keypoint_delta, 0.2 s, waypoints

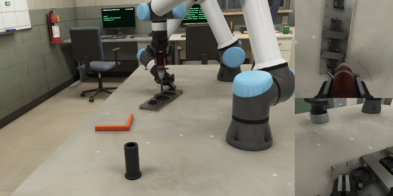R 111 427 1517, 55 50 -67, -78 0 -63, 2. L 54 278 1468, 1 100 1, -94 0 35, 36. Camera 463, -2 31 95, 100 5 0

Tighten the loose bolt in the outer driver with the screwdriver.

R501502499498500499505500504 L501501499509500497491500503
